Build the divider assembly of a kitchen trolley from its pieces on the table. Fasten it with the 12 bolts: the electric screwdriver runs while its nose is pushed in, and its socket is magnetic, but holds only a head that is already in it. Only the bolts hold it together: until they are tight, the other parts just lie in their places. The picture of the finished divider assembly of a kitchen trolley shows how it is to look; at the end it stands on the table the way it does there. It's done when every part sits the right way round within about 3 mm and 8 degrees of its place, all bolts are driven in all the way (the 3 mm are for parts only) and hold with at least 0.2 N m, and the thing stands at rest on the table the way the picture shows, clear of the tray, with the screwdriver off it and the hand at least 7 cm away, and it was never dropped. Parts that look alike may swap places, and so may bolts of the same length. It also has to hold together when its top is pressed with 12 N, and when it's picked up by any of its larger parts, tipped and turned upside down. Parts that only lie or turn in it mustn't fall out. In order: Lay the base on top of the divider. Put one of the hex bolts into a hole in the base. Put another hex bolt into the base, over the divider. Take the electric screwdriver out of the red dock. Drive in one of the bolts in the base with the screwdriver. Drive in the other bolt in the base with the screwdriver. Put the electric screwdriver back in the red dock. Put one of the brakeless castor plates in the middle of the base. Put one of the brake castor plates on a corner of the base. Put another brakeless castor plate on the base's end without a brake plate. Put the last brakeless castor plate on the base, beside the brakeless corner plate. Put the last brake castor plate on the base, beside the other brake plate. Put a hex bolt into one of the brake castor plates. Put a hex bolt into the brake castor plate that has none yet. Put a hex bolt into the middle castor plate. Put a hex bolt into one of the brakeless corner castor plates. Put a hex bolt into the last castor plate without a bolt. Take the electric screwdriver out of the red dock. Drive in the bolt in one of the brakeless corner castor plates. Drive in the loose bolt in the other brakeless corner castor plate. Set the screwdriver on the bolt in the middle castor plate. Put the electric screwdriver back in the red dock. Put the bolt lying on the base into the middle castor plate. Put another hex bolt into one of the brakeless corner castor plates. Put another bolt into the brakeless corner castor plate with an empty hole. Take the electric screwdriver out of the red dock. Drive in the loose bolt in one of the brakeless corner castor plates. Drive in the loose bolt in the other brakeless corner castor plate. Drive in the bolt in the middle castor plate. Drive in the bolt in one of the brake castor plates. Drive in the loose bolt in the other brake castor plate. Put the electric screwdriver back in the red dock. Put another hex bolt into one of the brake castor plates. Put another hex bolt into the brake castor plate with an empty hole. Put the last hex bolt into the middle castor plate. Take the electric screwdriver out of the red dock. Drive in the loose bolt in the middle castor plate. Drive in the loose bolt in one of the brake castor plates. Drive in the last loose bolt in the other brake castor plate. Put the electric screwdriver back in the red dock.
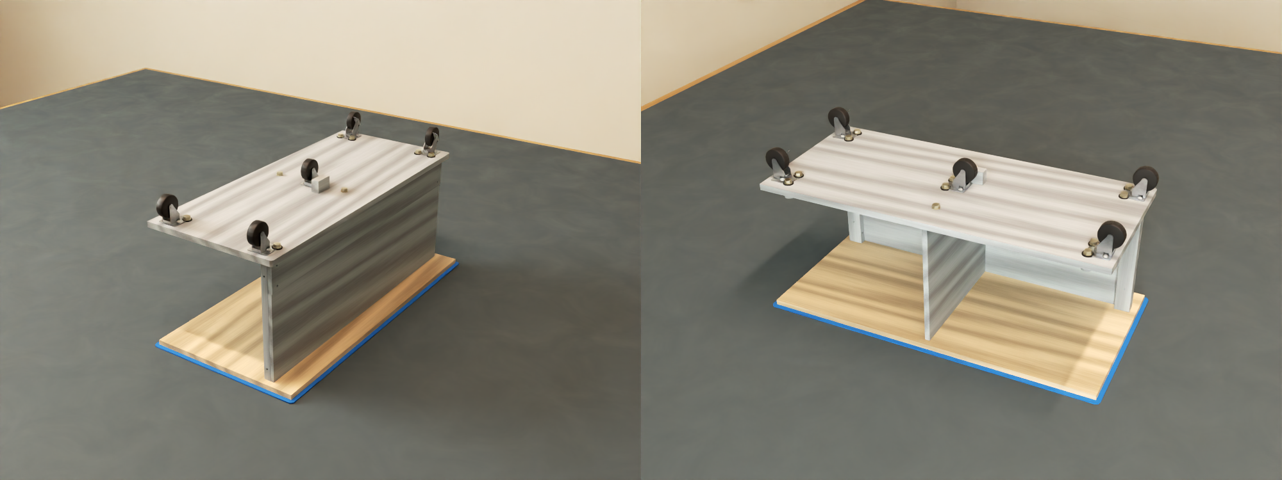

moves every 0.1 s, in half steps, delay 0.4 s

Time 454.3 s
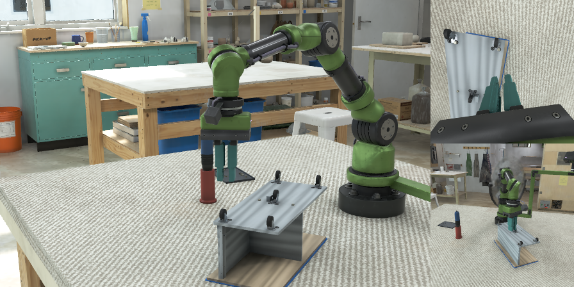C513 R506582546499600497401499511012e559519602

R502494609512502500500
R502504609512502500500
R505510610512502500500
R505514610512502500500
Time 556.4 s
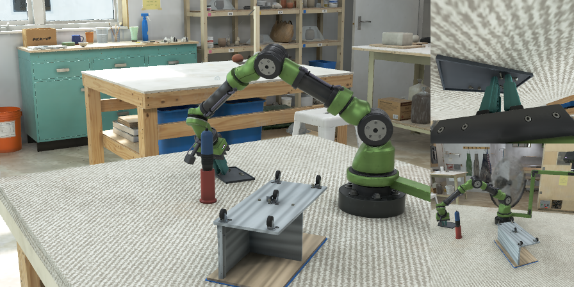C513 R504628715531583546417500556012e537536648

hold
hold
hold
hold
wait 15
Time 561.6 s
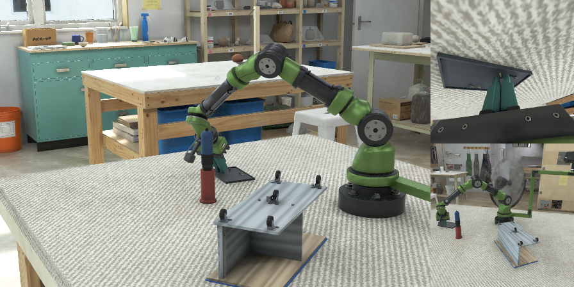C513 R504627715531583546417500556006e537535648

R538420453475486509500
R539418448475484509500
R539416448477482508500
R541416447478482506500
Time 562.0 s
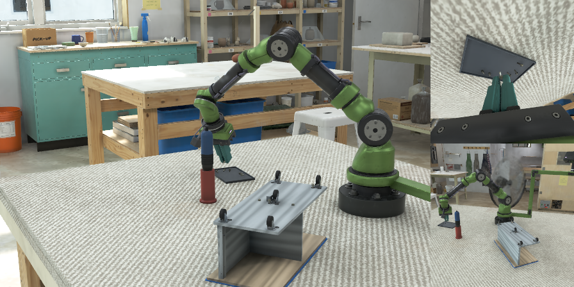C513 R508616709524589539414501550006e545525647

R542418441481480506500
R545422437485480506500
R545424437490480503500
R544426436494478501500
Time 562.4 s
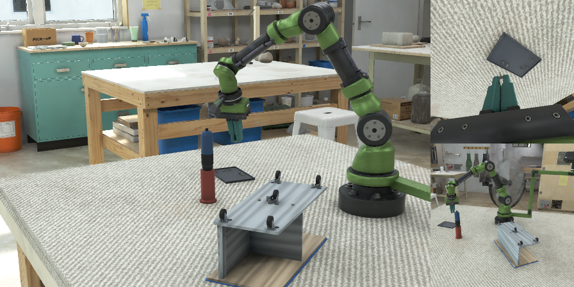C513 R517597698513596526408502538006e565509644

R546430432498476501500
R546434428504476500500
R542440425511476499500
R540446422517476497500e582508478
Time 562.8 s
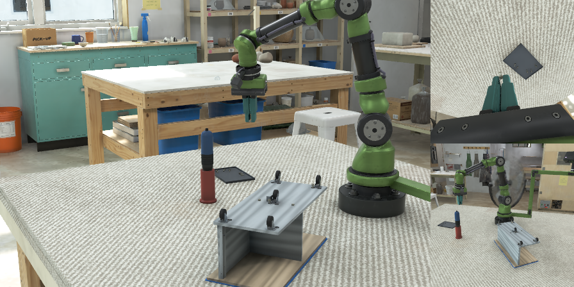C513 R526580684505598518403501523006e586501639

R538452418521476497500
R536458415527478499500
R532462410528480500500
R529464410528480500500
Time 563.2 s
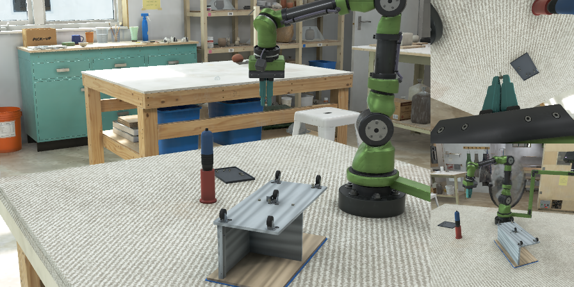C513 R536566668500597524400499504006e607499633

R523468404526480501500
R517476401523482503500
R509488398517482506500
R499504394513480506500
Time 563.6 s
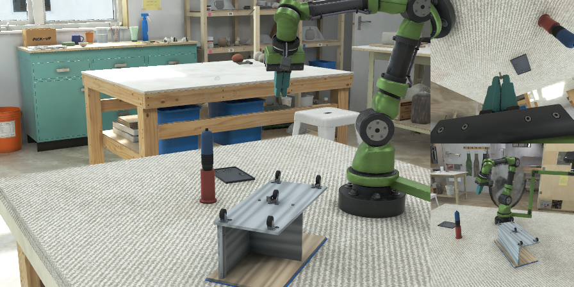C513 R543557649495590542401501487006e623502630

R491524395507476505500
R485540401504476502500
R476556410501476502500
R470570416498476501500
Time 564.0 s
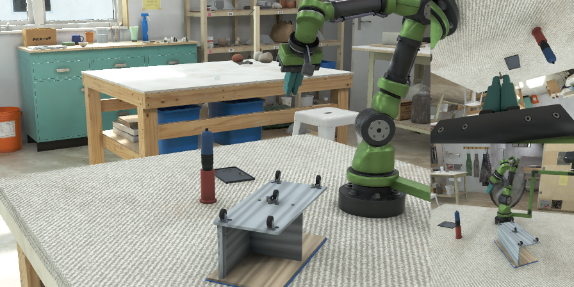C513 R546553627485582555404501472006e625503630

R468578424496476500500
R467582431495476499500
R467586438494476497500
R467584443495478496500
